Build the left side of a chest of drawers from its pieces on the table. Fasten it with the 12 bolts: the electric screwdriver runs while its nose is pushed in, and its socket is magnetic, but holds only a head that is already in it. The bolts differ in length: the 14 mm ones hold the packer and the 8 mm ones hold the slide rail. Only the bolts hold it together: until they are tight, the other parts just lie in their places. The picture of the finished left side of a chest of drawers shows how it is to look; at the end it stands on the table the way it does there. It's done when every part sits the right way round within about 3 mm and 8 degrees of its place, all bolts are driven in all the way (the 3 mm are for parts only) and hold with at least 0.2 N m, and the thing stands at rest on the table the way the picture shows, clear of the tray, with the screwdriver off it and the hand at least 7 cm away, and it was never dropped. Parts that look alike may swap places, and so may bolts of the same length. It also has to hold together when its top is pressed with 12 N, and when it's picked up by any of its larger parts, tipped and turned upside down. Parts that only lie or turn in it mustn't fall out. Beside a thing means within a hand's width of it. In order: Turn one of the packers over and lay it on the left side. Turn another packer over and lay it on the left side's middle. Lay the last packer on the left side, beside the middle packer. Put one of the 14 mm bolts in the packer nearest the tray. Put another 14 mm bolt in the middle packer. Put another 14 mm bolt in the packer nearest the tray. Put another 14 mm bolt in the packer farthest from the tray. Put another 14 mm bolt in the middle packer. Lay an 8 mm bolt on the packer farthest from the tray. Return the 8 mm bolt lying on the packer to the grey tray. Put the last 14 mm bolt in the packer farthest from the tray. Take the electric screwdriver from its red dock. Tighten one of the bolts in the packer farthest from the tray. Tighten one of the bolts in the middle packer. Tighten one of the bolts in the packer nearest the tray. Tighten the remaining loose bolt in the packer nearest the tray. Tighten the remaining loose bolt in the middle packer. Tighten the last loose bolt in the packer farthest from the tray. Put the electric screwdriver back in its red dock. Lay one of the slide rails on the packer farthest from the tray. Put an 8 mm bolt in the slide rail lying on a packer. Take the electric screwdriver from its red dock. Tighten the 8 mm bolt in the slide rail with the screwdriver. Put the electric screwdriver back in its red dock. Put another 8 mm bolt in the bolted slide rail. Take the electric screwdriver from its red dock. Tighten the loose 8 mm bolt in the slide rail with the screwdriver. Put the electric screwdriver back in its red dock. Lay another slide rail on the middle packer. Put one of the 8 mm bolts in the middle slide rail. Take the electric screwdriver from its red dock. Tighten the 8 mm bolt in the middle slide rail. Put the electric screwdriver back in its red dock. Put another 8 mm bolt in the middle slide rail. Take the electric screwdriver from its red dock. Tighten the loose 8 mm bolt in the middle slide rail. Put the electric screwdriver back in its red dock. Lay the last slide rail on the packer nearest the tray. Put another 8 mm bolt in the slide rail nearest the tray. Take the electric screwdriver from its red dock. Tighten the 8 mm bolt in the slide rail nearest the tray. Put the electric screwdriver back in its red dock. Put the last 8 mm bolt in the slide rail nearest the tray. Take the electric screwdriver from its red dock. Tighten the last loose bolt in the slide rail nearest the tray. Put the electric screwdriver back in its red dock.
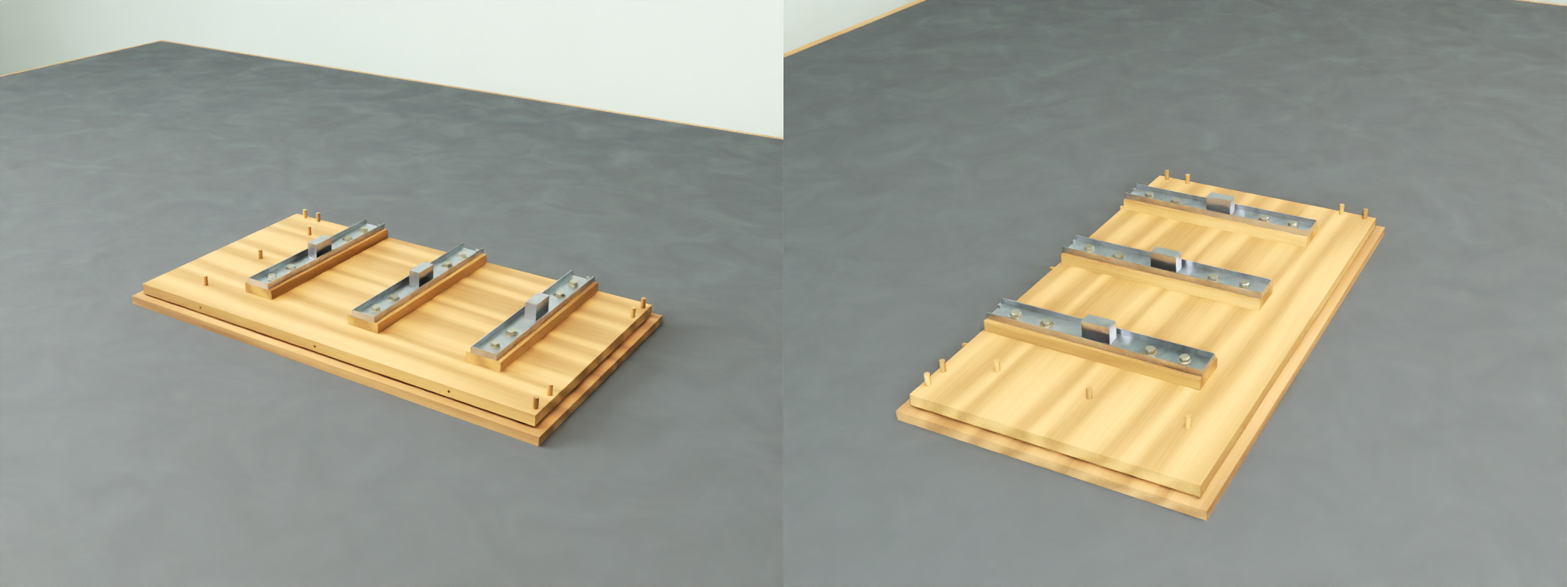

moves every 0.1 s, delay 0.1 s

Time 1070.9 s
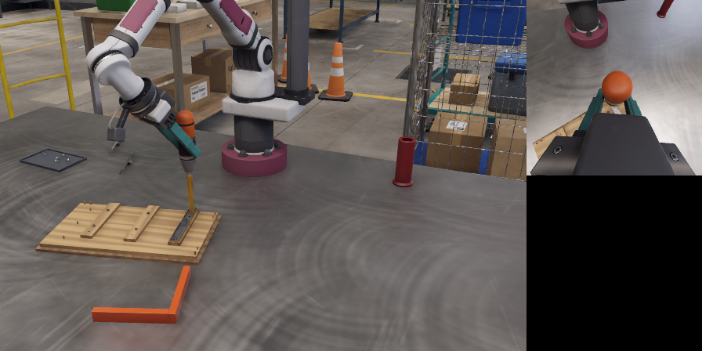C524 R465602504543579543571499430034

hold
hold
hold
hold
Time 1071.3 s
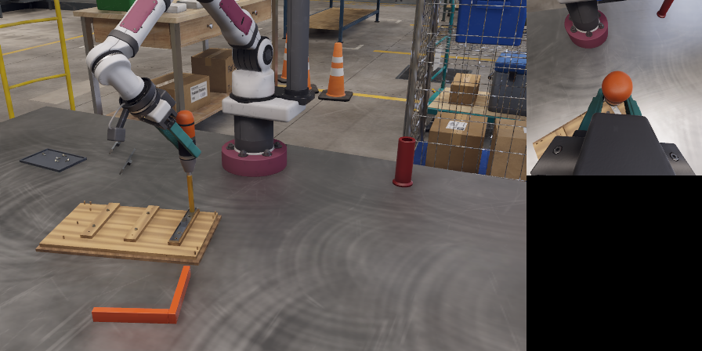C524 R465602504543579543571499430034

hold
hold
hold
hold
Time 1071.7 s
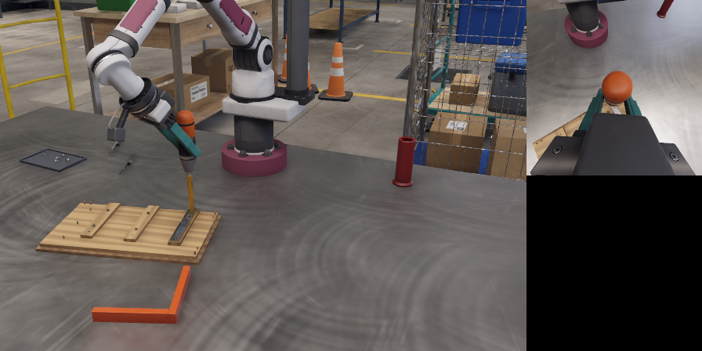C524 R465602504543579543571499430034

hold
hold
hold
hold
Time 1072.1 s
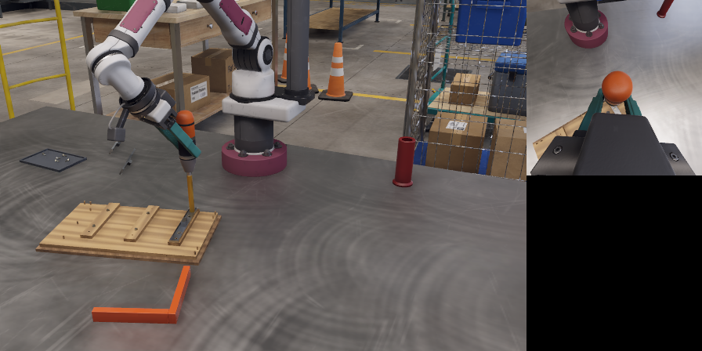C524 R465602504543579543571499430034

hold
hold
hold
hold
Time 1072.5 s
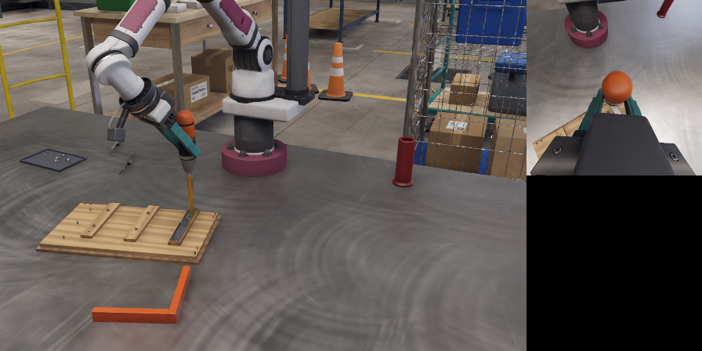C524 R465602504543579543571499430034

hold
hold
hold
hold
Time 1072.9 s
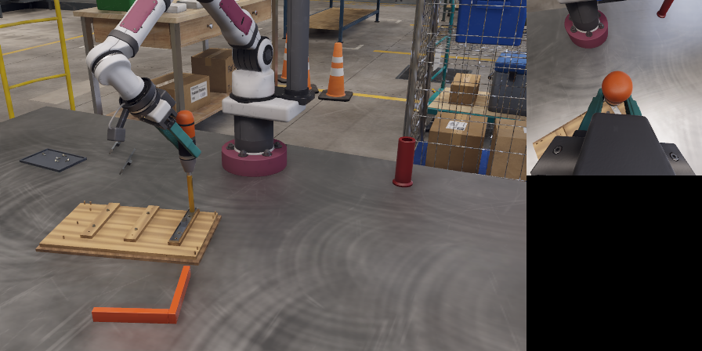C524 R465602504543579543571499430034

hold
hold
hold
hold
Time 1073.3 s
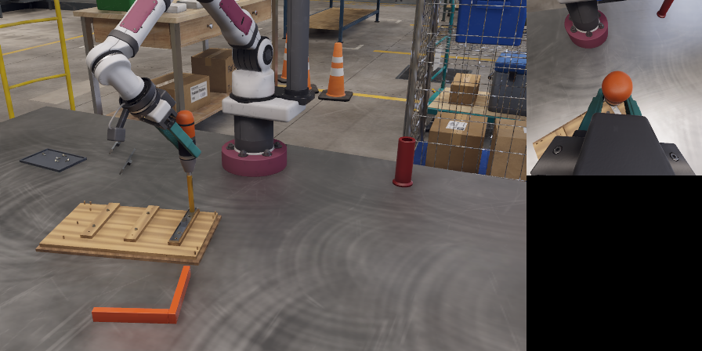C524 R465602504543579543571499430034

hold
hold
hold
hold
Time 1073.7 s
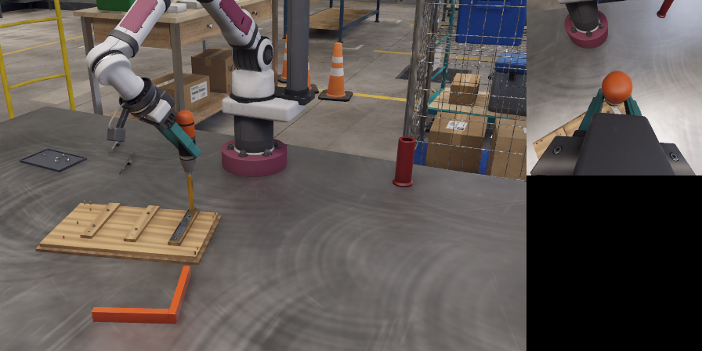C524 R465602504543579543571499430034

hold
hold
hold
hold
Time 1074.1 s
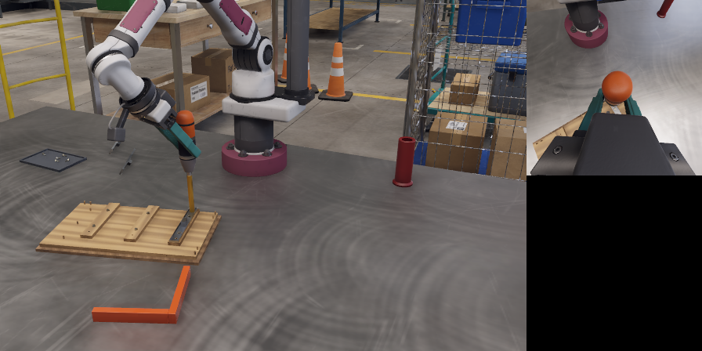C524 R465602504543579543571499430034

hold
hold
hold
hold
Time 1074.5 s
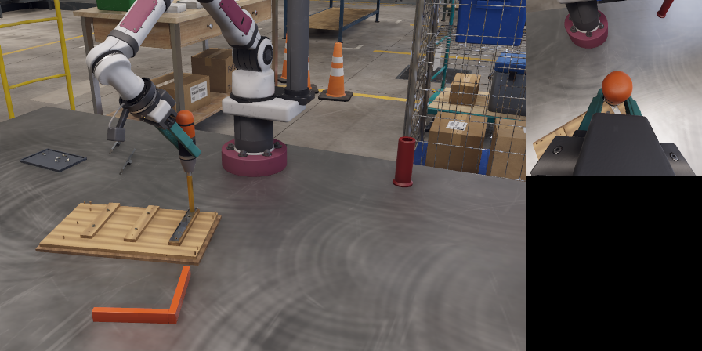C524 R465602504543579543571499430034

hold
hold
hold
hold
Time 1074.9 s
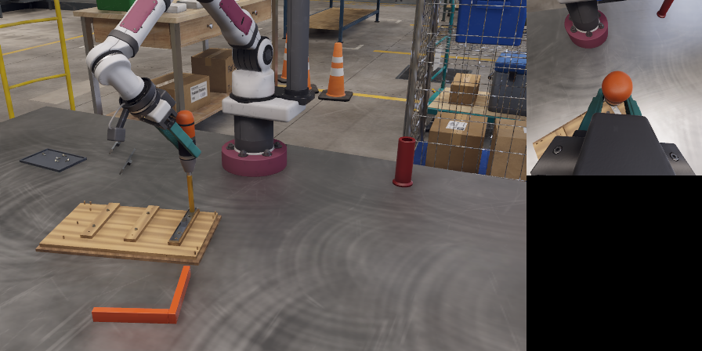C524 R465602504543579543571499430034

hold
hold
hold
hold
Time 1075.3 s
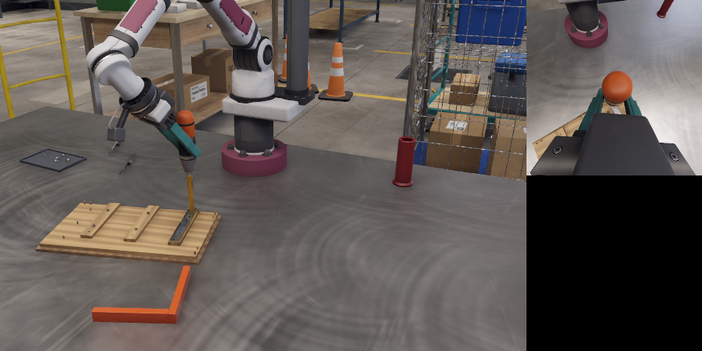C524 R465602504543579543571499430034

hold
hold
hold
hold
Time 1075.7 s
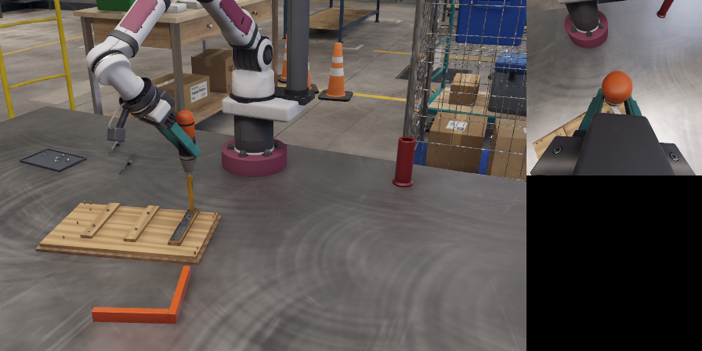C524 R465602504543579543571499430034

hold
hold
hold
hold
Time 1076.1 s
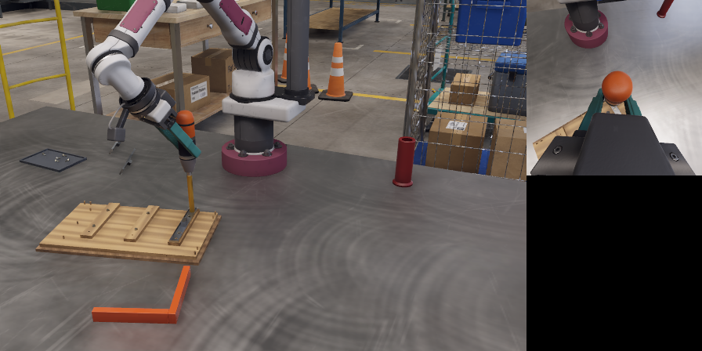C524 R465602504543579543571499430034

hold
hold
hold
hold
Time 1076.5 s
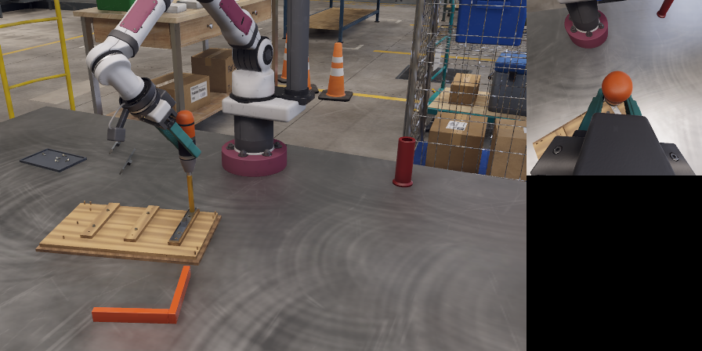C524 R465602504543579543571499430034

hold
hold
hold
hold
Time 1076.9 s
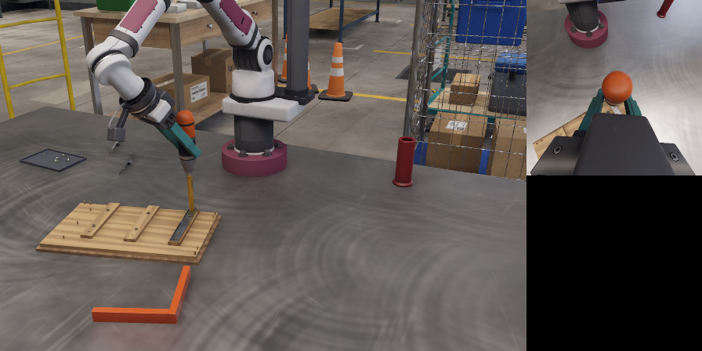C524 R465602504543579543571499430034

hold
hold
hold
hold
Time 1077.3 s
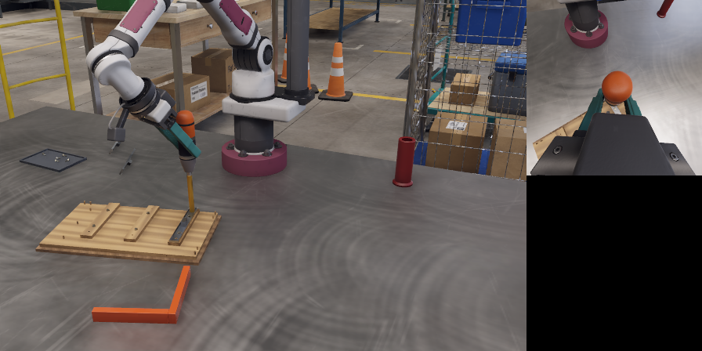C524 R465602504543579543571499430034

hold
hold
hold
hold
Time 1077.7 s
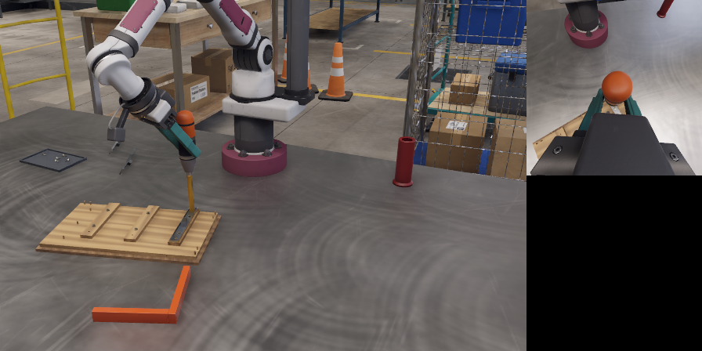C524 R465602504543579543571499430034

hold
hold
hold
hold
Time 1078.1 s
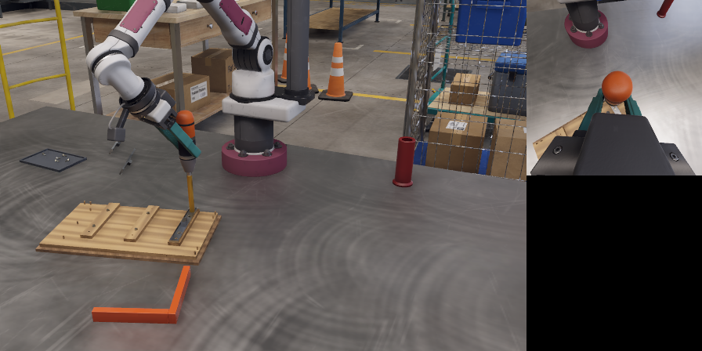C524 R465602504543579543571499430034

hold
hold
hold
hold
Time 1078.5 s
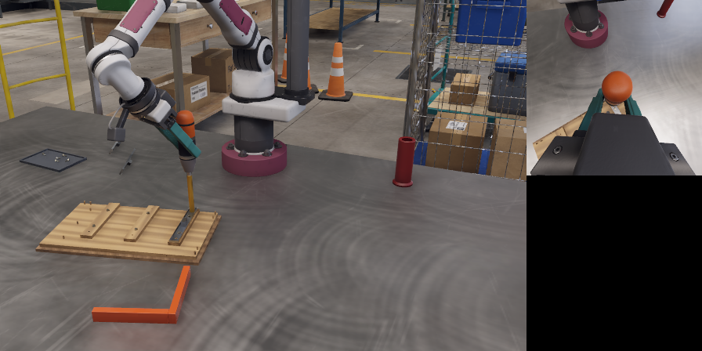C524 R465602504543579543571499430034

hold
hold
hold
hold
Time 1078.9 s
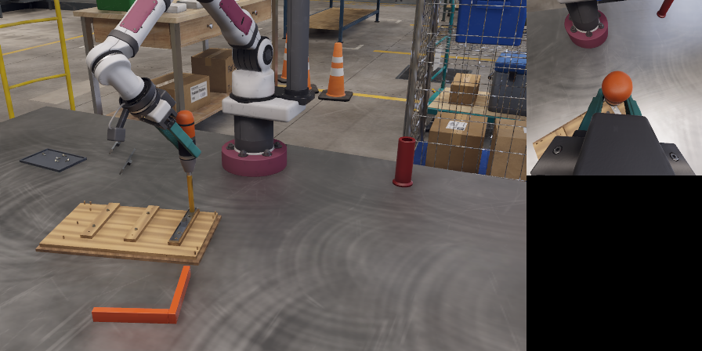C524 R465602504543579543571499430034

hold
hold
hold
hold
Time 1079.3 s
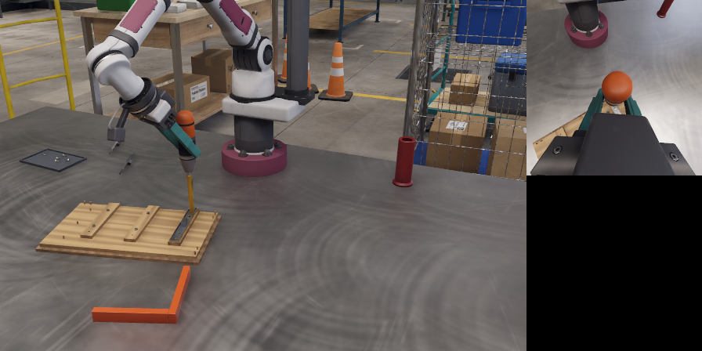C524 R465602504543579543571499430034

hold
hold
hold
hold
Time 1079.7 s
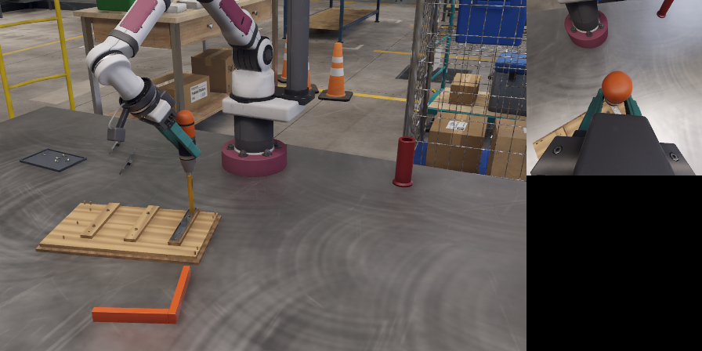C524 R465602504543579543571499430034

hold
hold
hold
hold
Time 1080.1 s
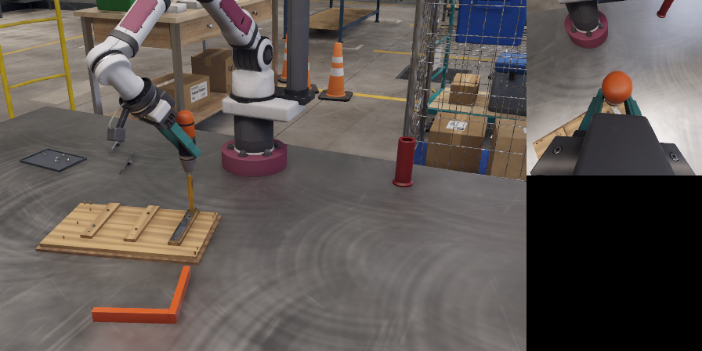C524 R465602504543579543571499430034

hold
hold
hold
hold
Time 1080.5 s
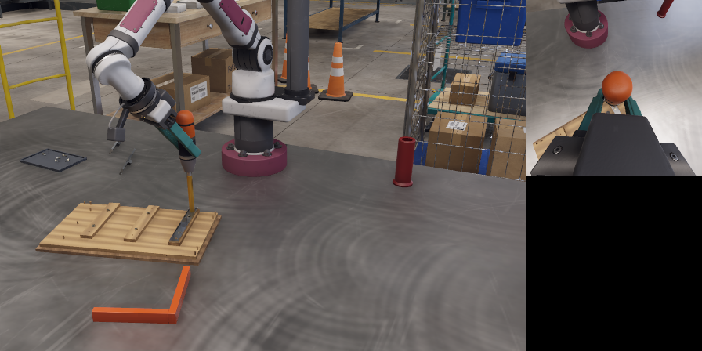C524 R465602504543579543571499430034

hold
hold
hold
hold
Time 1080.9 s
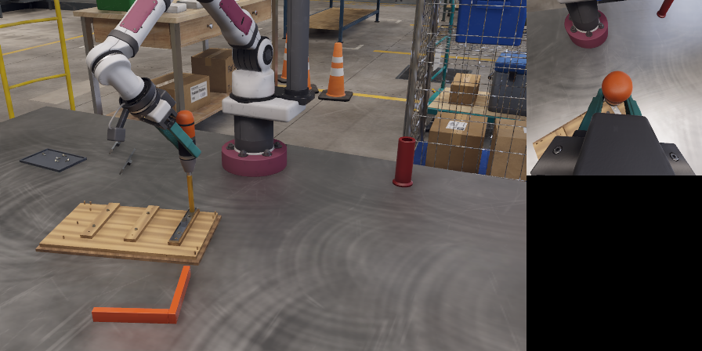C524 R465602504543579543571499430034

hold
hold
hold
hold
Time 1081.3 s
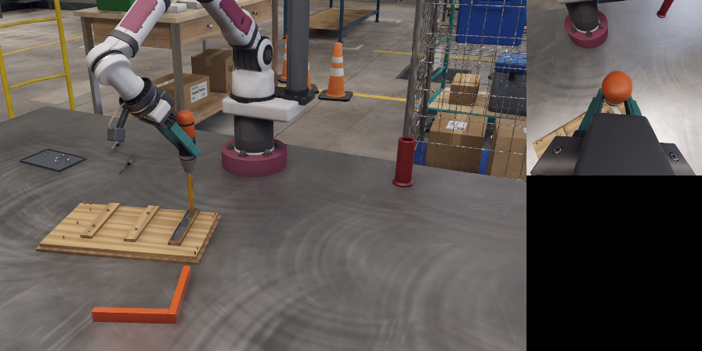C524 R465602504543579543571499430034

hold
hold
hold
hold
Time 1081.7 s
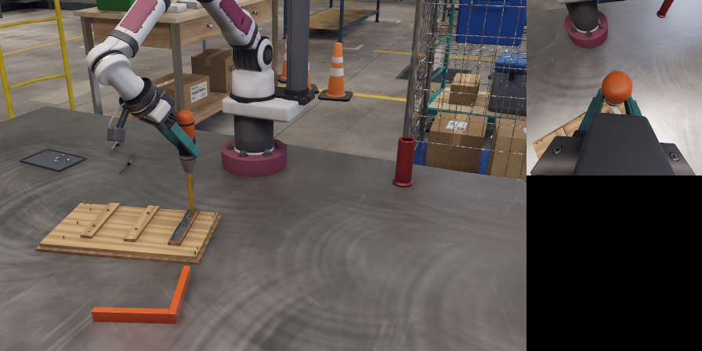C524 R465602504543579543571499430034

hold
hold
hold
hold
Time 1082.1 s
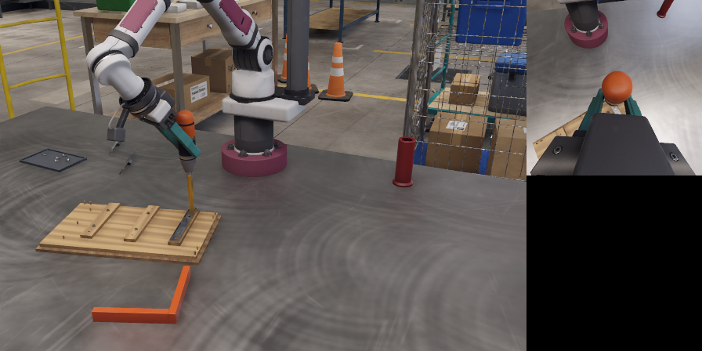C524 R465602504543579543571499430034

hold
hold
hold
hold
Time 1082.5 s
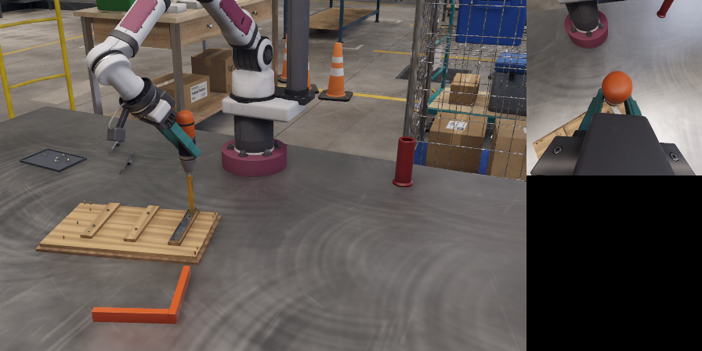C524 R465602504543579543571499430034

hold
hold
hold
hold
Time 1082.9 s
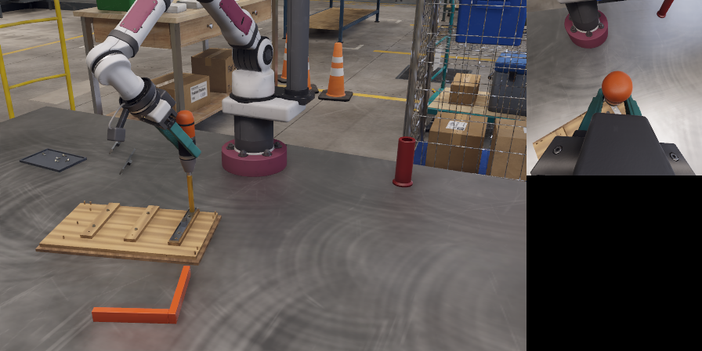C524 R465602504543579543571499430034

hold
hold
hold
hold
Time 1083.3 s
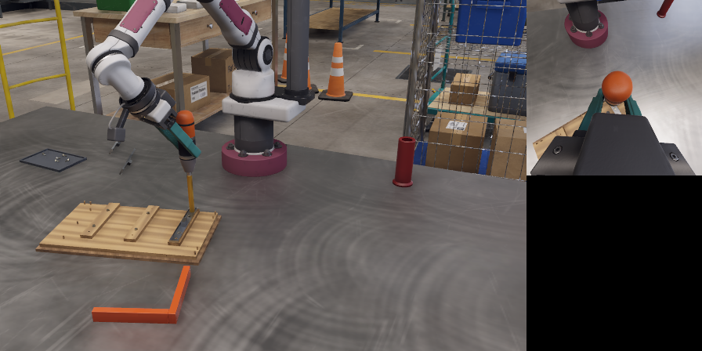C524 R465602504543579543571499430034

hold
hold
hold
hold
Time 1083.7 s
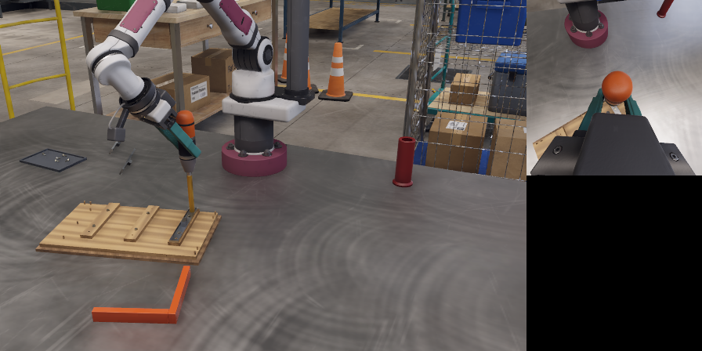C524 R465602504543579543571499430034

hold
hold
hold
hold
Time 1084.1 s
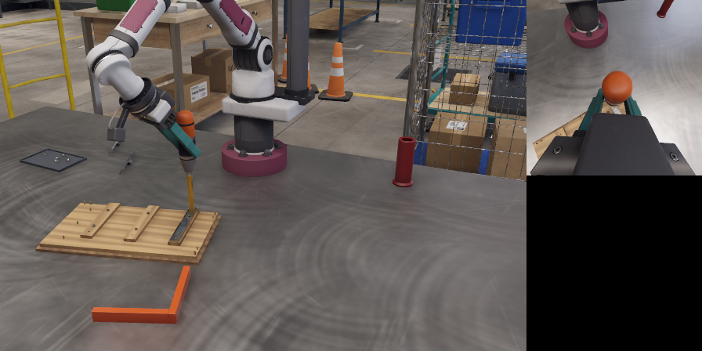C524 R465602504543579543571499430034

hold
hold
hold
hold
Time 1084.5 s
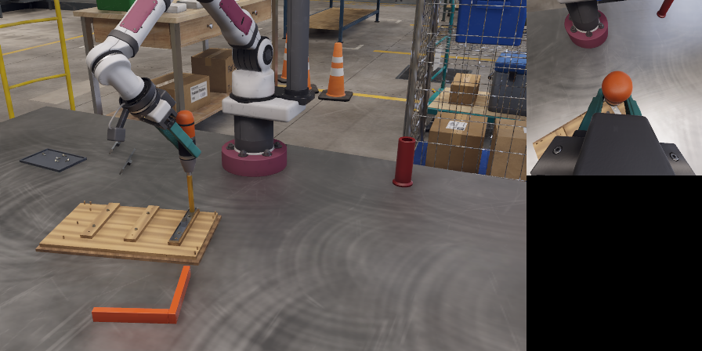C524 R465602504543579543571499430034

hold
hold
hold
hold
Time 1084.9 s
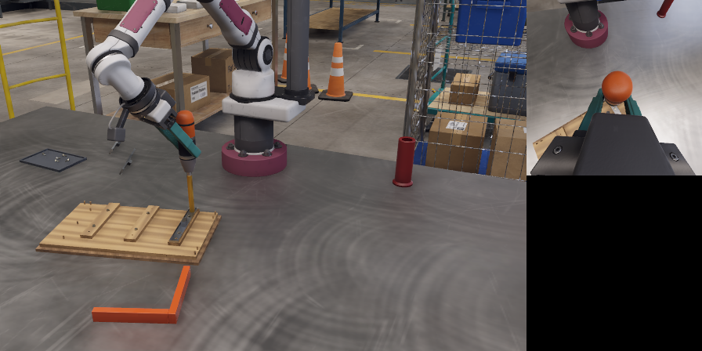C524 R465602504543579543571499430034

hold
hold
hold
hold
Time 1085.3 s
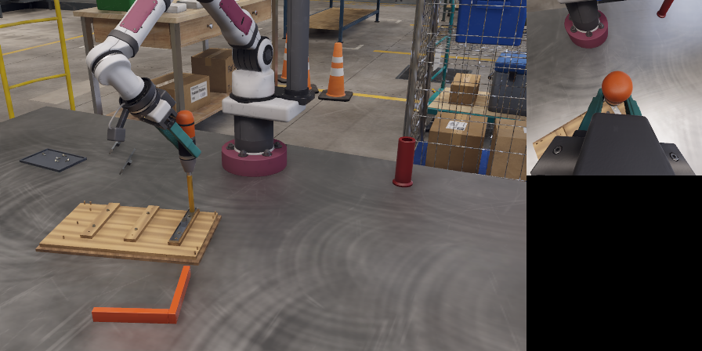C524 R465602504543579543571499430034

hold
hold
hold
hold
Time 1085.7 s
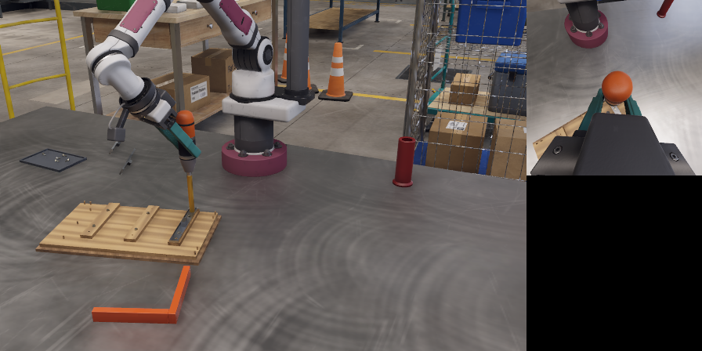C524 R465602504543579543571499430034

hold
hold
hold
hold
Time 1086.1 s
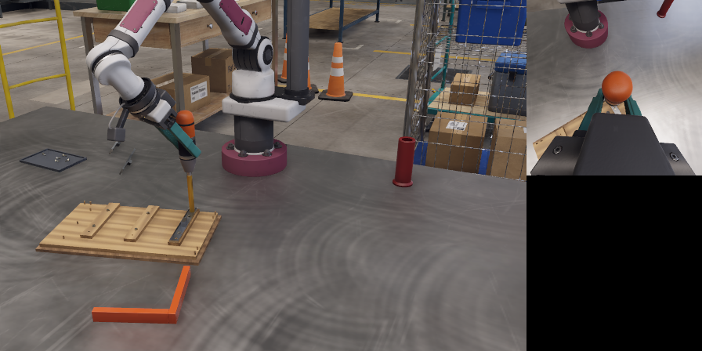C524 R465602504543579543571499430034

hold
hold
hold
hold
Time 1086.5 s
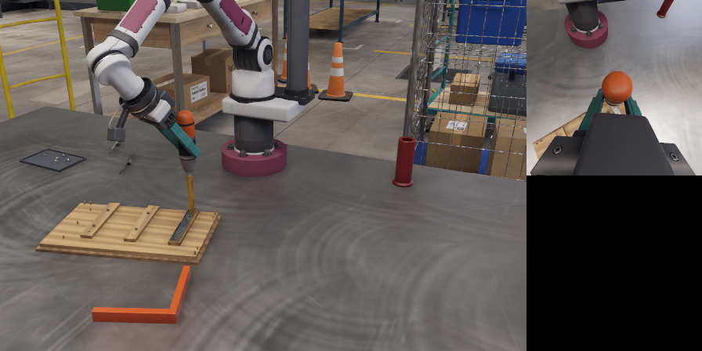C524 R465602504543579543571499430034

hold
hold
hold
hold
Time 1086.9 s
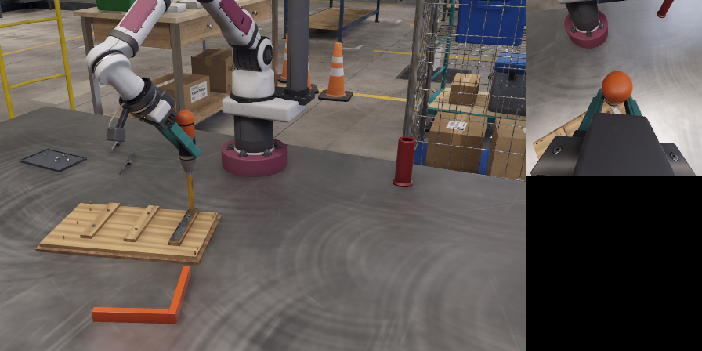C524 R465602504543579543571499430034

hold
hold
hold
hold
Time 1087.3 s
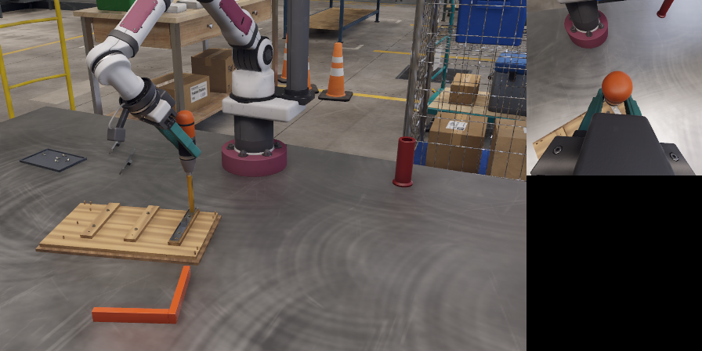C524 R465602504543579543571499430034

hold
hold
hold
hold
